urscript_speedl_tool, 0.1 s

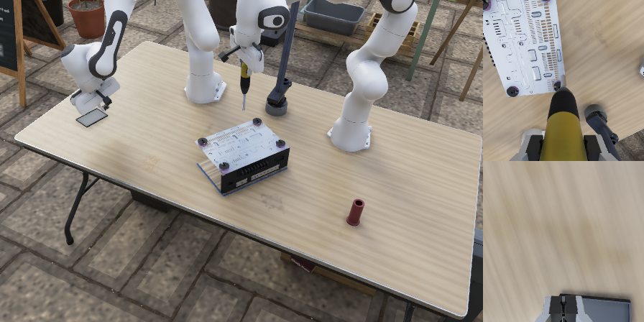R -520 1120 1519, 34 94 3, -68 27 -68, 3. L 57 849 1422, 0 100 0, -44 0 90, 37. Camera 1215, 3 68 73, 100 -5 0

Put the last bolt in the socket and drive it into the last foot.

speedl(in_tool([0.123, -0.104, 0.010, 0.59, 0.28, 1.22]), a=5) # right
rq_move(238) # right
speedl(in_tool([0.119, 0.054, -0.052, 0.01, -0.02, -0.22]), a=5) # left
rq_move(255) # left
